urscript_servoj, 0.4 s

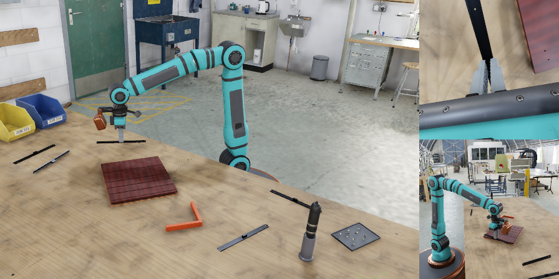R joints 37 2 108 0 68 11, 543 -363 95, -1 -1 -100, 74 68 -1, 7. Base. Camera 1670 808 858, -77 -47 -43, -54 84 5
servoj([0.6439, 0.0385, 1.8932, -0.0060, 1.1881, 0.1868])
rq_move(239)
set_base([0.000, 0.000, 0.0000])

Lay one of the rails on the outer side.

servoj([0.4698, -0.0210, 1.9632, -0.0049, 1.1826, 0.2009])
rq_move(255)
set_base([0.000, 0.000, 0.0001])
